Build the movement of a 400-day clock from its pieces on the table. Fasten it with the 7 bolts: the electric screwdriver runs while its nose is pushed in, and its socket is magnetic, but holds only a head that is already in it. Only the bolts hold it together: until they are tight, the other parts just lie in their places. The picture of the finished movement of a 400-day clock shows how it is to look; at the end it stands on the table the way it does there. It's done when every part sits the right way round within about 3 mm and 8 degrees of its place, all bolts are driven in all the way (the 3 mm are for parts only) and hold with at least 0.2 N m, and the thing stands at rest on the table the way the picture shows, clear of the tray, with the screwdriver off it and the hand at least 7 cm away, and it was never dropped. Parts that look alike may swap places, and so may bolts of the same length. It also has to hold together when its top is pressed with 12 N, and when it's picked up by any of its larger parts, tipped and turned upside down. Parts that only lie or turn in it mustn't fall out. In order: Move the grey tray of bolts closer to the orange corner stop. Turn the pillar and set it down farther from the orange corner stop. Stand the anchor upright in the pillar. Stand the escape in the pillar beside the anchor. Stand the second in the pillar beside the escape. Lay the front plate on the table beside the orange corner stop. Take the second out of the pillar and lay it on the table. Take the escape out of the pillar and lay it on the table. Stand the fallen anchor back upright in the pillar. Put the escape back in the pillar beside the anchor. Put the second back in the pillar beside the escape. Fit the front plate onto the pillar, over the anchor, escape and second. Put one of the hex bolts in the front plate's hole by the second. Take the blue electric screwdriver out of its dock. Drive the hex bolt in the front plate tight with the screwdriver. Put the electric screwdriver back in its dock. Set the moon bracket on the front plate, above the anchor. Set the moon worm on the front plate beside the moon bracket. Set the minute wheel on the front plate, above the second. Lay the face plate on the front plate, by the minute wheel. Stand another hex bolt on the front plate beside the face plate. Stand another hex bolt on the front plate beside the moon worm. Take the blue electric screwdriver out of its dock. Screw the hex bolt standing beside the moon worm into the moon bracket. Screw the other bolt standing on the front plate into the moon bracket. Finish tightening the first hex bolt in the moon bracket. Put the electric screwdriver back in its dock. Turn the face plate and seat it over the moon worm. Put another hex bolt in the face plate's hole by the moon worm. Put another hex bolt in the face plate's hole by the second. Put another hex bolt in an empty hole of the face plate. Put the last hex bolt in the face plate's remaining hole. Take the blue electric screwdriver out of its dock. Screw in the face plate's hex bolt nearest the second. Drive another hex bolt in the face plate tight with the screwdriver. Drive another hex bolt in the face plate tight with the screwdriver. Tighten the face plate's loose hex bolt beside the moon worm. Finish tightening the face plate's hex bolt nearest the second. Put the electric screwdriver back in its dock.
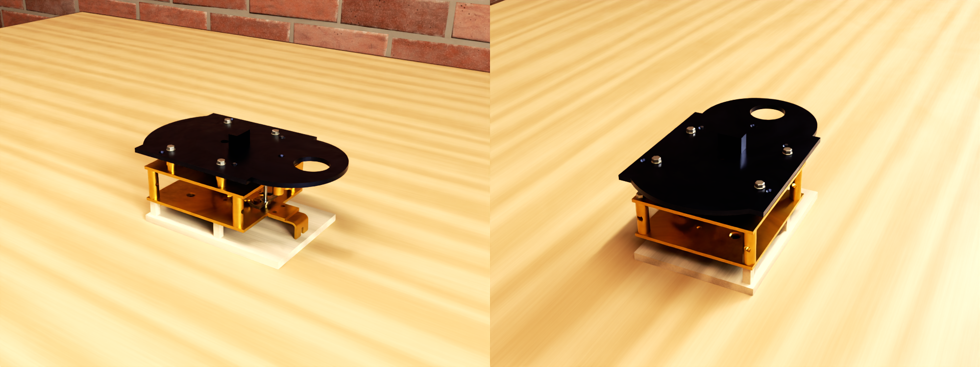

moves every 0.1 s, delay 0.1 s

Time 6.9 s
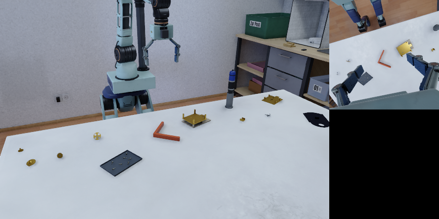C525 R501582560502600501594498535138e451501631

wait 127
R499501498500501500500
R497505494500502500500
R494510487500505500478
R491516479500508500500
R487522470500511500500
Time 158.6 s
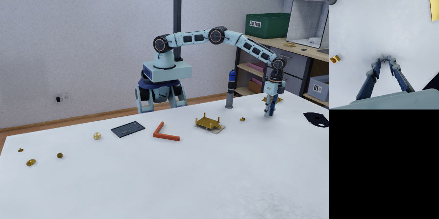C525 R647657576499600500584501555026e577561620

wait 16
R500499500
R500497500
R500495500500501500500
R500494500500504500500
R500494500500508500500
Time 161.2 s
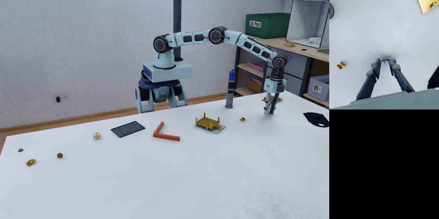C525 R647655576498600501592501539026e577561620

R501502499
R500502499
hold
hold
hold
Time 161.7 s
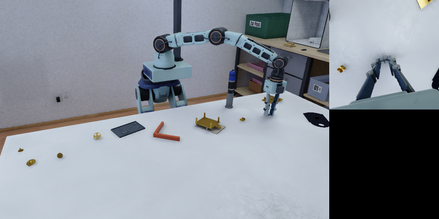C525 R647656576498600501595501531026e578562620

hold
R500501501
R500503501
R500503500
R500504500
R500504500
R500504500
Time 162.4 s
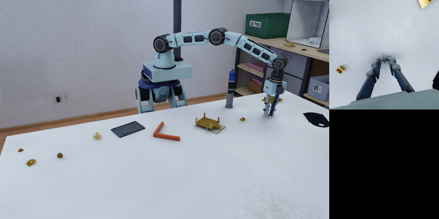C525 R647657576498600501595501532026e578563620

R500500500
hold
hold
hold
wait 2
R500500500500500500514
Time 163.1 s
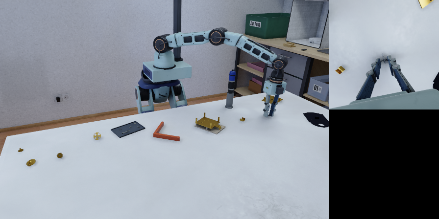C525 R647657576498600501595501531026e578563620

R500500500500500500505
hold
hold
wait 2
R500500500500500500506
hold
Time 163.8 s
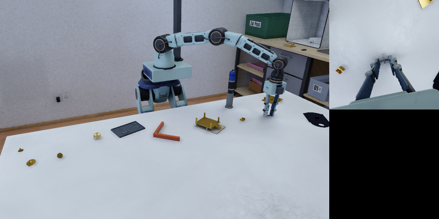C525 R647657576498600501595501531031e578563620

hold
hold
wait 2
R500498500
R501494500
R501490499
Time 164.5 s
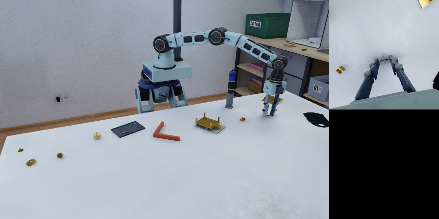C525 R647657576498600501595501531037e578562620

R500487500
R500487500
R500489500
R500492500
hold
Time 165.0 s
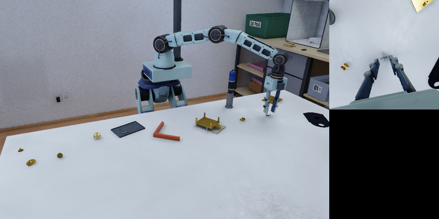C525 R647651576498600501595501532037e577559620

hold
hold
hold
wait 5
R500499500499498500500
R500498501498495499500
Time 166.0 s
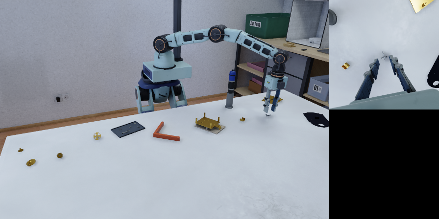C525 R647650576498600501595501532037e577559620

R500496502497489499476
R499495503495482499500
R499494505492476499500
R498493506490471499500
R497493507489468500500
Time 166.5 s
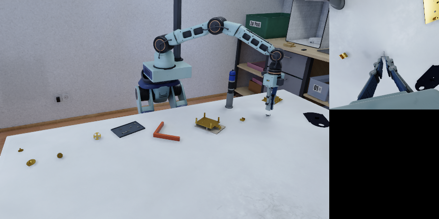C525 R647648578502600491580504559013e576549624

R497494506489467502500
R498495507488468504500
R498496506487468505500
R498497507487469506500
R497497506487469507500
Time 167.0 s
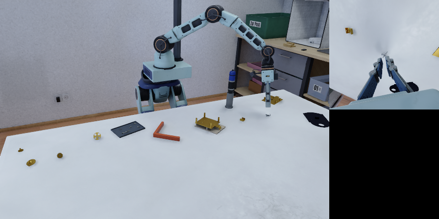C525 R644646582508596472531525592013e573535633

R498498506486470508500
R498498506486471509500
R498499507485470511500
R498499506485471512500
R498501506484473513500
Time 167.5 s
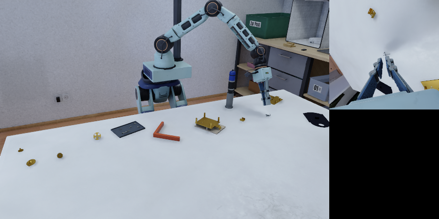C525 R642645584514588455478547585013e572528644

R498501506483474514500
R498501507483474515500
R498502506483475516500
R498503506483476517500
R498503506482477518500
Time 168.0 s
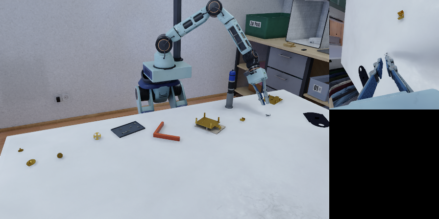C525 R641646587519574436425553539013e576530661

R498504506482478519500
R498505506481479520500
R498505505481480521500
R498506505481482521500
R499508503483484519500
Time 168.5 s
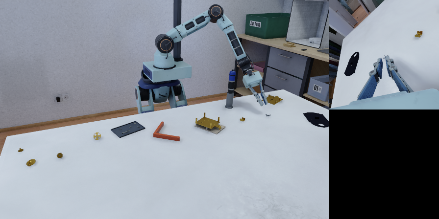C525 R640648590523558422404524489013e581538678

R501511499486488516500
R501512494490492511500
R502513492494495507500
R502511492497497503500
R502509493499499501500
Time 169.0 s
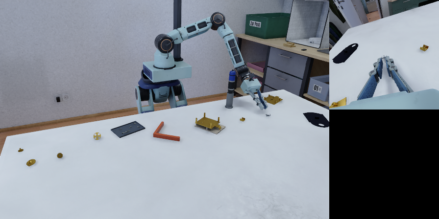C525 R640653588526547416405498470013e585550684

R502505496
hold
hold
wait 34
R500500499
R501501497
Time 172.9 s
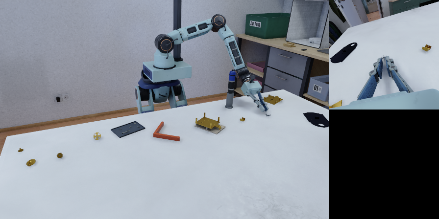C525 R641655587526547415405498469013e586553683

R502502495
R503504492
R503504491
R503504492
R503504493500501500500
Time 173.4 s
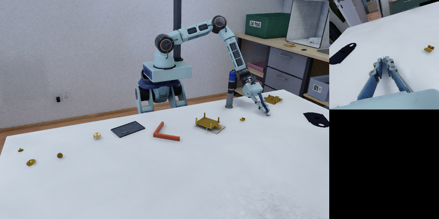C525 R642657583526547415405498470013e587555681

R502503495
R501501498500500500500
hold
hold
R500500500
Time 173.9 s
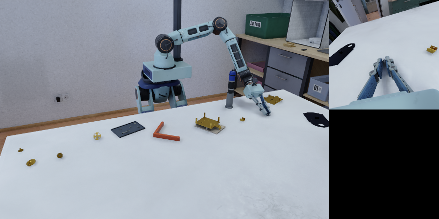C525 R643658581525547415405497470013e588557679

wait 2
R500502500
R500504500
R500505500
R500500500
hold
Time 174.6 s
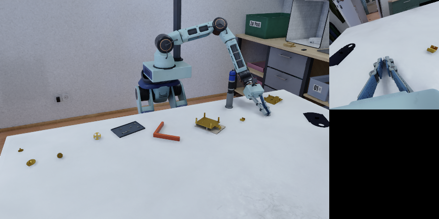C525 R643658581526546415405498470013e588558679

hold
hold
hold
hold
hold
R500501500
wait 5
R500501500500500500487
hold
hold
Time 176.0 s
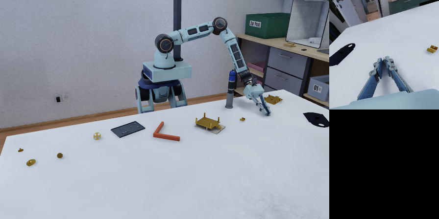C525 R643658581525546415405498470013e588557679

hold
hold
hold
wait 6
R500499500
R500495500
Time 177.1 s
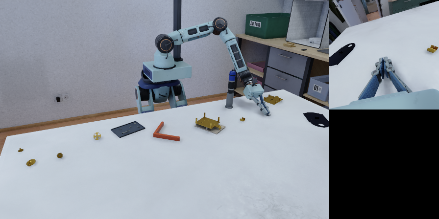C525 R643658581525546415405498470002e588557679

R500490500
R500486500
R500486499
R500488500
R500492500
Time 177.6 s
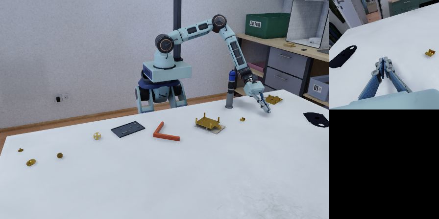C525 R643654581525547415405498470002e587553679

R500496500
hold
hold
hold
hold
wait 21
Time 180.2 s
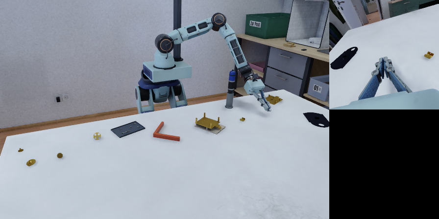C525 R643651581525547415405498470002e586551679

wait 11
R499495500501500499500
R497489499501501498500
R494478498503503495500
R492469496504504493500
R488459494506505490500
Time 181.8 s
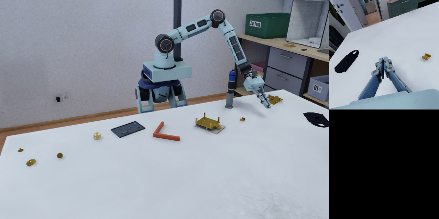C525 R641644581526548416404504473002e584546679

R485455493507506488500
R482453493508508486500
R479453492510510485500
R477454490511511483500e464457490
R475456488512511482500
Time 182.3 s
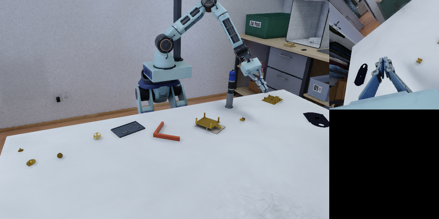C525 R632619577528554420406531489002e570523675

R473457487513513480500
R470458485514515479500
R468463485515516478500
R465467484517518476500
R464474483519520475500
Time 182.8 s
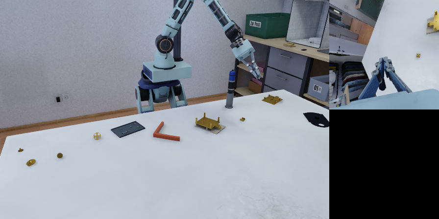C525 R615598570531562428427564525002e546502667

R464482484519520476500
R463491484519521477500
R462498484520522477500
R468504486517519481500
R476508490513514486500
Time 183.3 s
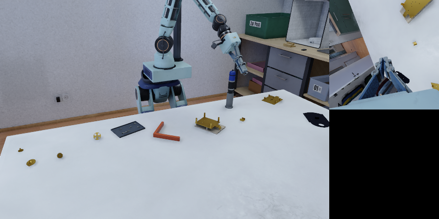C525 R595592561535572440479569569002e524494657

R480510492511513488500
R481511492511512489500
R482513492511512490500
R482516492510511491500
R482518493510511491500
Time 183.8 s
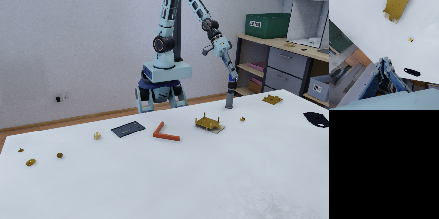C525 R585598557538576447510554584002e517493651

R483518493509511491500
R482521492510512490500
R481526491511513490500
R479529489512513490500
R479535490513514490500
